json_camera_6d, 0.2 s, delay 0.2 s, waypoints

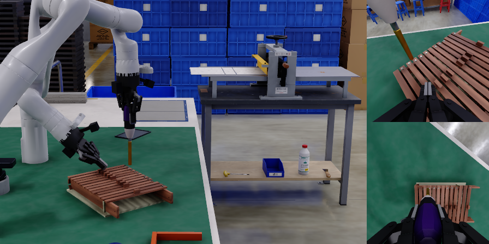R -178 -21 1852, 1 97 25, 59 19 -78, 34. L -274 136 1848, 71 68 18, -7 32 -94, 0. Camera 669, 0 -97 -24
{"right": {"position": [-0.178, -0.021, 1.852], "rotation": [0.808, -0.159, 0.567, 0.588, 0.195, -0.785], "gripper": 0.034}, "left": {"position": [-0.274, 0.136, 1.848], "rotation": [0.697, -0.661, -0.279, -0.070, 0.323, -0.944], "gripper": 0.000}}

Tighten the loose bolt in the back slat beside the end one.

{"right": {"position": [-0.178, -0.021, 1.852], "rotation": [0.809, -0.158, 0.566, 0.588, 0.202, -0.783], "gripper": 0.024}, "left": {"position": [-0.274, 0.139, 1.851], "rotation": [0.702, -0.653, -0.284, -0.074, 0.330, -0.941], "gripper": 0.000}}
